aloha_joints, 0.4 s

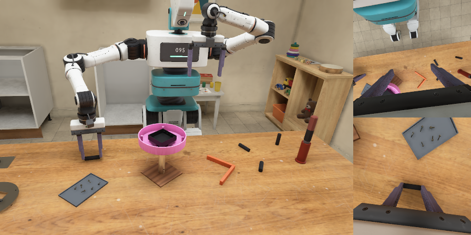R joints 72 63 -85 84 -97 78 13, 481 -426 29, 0 0 -100, 14 -99 0, 60. L joints 116 26 -81 102 118 -104 82, 365 76 353, 0 0 -100, 0 100 0, 128. Torso joints 334. Base. Camera 1407 -237 655, -88 17 -44, 16 99 4
[2.032, 0.455, -1.410, 1.783, 2.068, -1.816, 1.425, 1.00, 1.261, 1.106, -1.489, 1.458, -1.692, 1.361, 0.224, 0.47, 0.334, 0.000, 0.000, 0.000]

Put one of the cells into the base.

[2.032, 0.455, -1.410, 1.784, 2.068, -1.816, 1.425, 1.00, 1.362, 1.080, -1.441, 1.507, -1.666, 1.514, 0.247, 0.39, 0.334, 0.000, 0.000, 0.000]
